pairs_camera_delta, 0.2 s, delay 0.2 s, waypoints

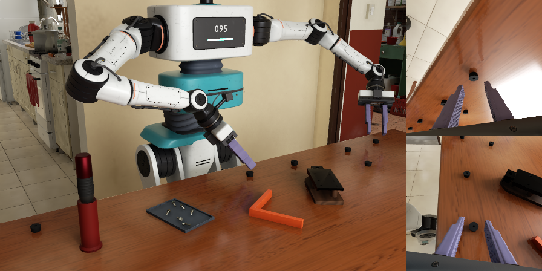R 133 78 1240, 62 68 40, 30 27 -91, 44. L 662 -18 1564, -14 91 -38, 98 6 -21, 44. Base. Camera 480, 0 -96 -29

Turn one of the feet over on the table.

R: position x=+0 y=+0 z=+0 rotation rx=+0.0 ry=-0.2 rz=+0.0 | L: position x=+0 y=+22 z=+4 rotation rx=+0.0 ry=+0.5 rz=+0.2 | base forward=+0 left=+0 turn_left=+0.0
